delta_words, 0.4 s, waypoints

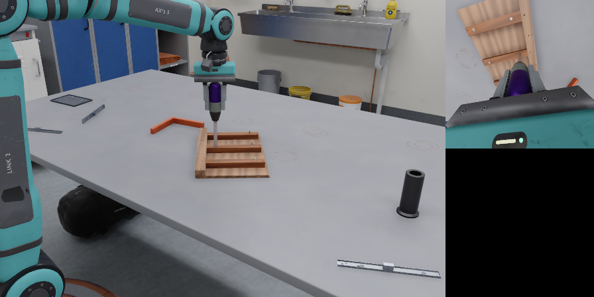R -24 374 1142, 0 100 0, -100 0 -1, 35. Base. Camera 526, 0 41 91, 100 1 0

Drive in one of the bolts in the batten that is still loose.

R left 7 up 2 near 1 tipright 2 close 10
